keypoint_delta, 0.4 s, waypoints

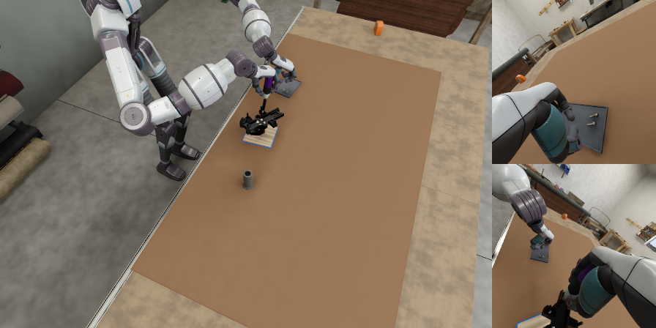R 85 1050 1182, 12 99 0, 86 -10 51, 25, tips 21 37 152, 33 82 154, 9 83 154. L 200 1238 1462, 0 100 0, -99 0 -16, 2, tips 24 -42 133, 27 -75 135, 9 -55 93. Base. Camera 2033, 0 80 59, 100 0 0

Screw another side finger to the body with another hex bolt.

R500501500513499507487502491t501523492i498490498m500489496 L500500500504499500496499499t500499500i500500500m500500499 B500500500
